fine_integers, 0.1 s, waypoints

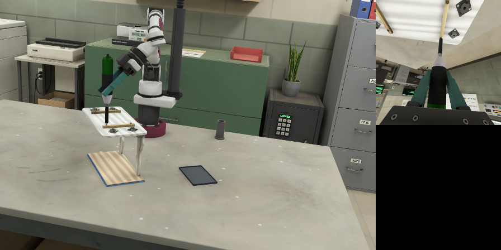R 537 -13 321, 46 -55 -70, 77 64 0, 35. Camera 1778 473 669, -94 -15 -32, -19 98 9
53672,-1283,32113,10211,21564,-4237,3513

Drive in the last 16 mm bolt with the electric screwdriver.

53672,-1283,31913,10242,21567,-4193,2550
